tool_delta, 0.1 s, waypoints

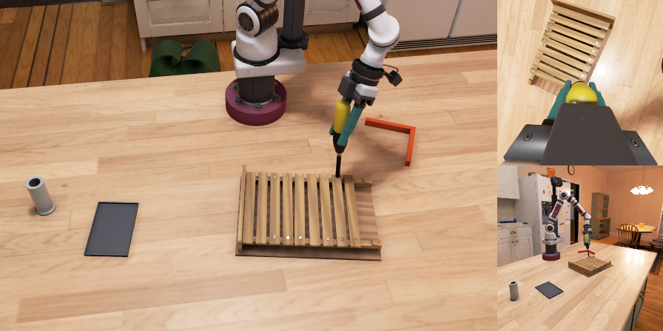R 202 835 860, -30 91 -28, -28 19 94, 34. Camera 995, 0 74 68, 100 0 0

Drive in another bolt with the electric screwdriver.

R501492503492500497490
